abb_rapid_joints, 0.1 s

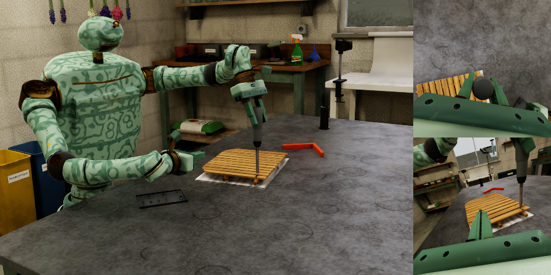R joints 69 15 -49 66 145 -73 122, 610 48 870, -9 99 -11, 100 9 0, 2. L joints 111 22 -73 60 104 -105 65, 745 179 979, 42 -3 -91, -7 -100 1, 34. Torso joints 174. Base. Camera 1631 -921 1314, -69 68 -26, 71 71 -4
T_ROB_R: MoveAbsJ [69.1,15.4,-49.1,66.1,144.6,-73.0,121.8], vmax, fine, tool0;
T_ROB_R: g_MoveTo 1.5;
T_ROB_L: MoveAbsJ [111.2,21.9,-73.2,60.1,103.9,-105.0,65.2], vmax, fine, tool0;
T_ROB_L: g_MoveTo 34.0;
Set_torso [174.4];
Set_base [0.0,0.0,0.0];

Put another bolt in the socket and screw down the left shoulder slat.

T_ROB_R: MoveAbsJ [69.0,15.4,-49.1,66.1,144.6,-73.0,121.7], vmax, fine, tool0;
T_ROB_R: g_MoveTo 0.0;
T_ROB_L: MoveAbsJ [111.5,21.9,-73.2,60.1,104.2,-105.4,65.4], vmax, fine, tool0;
T_ROB_L: g_MoveTo 24.0;
